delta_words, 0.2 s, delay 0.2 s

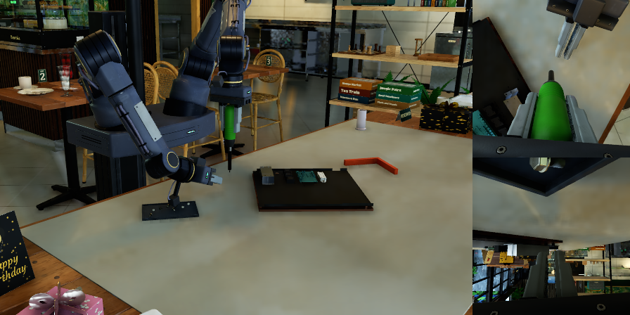R -56 501 1369, 60 44 67, -77 9 63, 7. L -15 349 1394, -1 100 0, -88 -1 48, 31. Base. Camera 546, 0 30 95, 100 -1 0

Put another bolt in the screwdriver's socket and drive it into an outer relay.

R left 31 near 40 tipnear 26 ccw 10 tipleft 1 open 1 L right 76 down 5 away 13 cw 18 close 31 B500500500
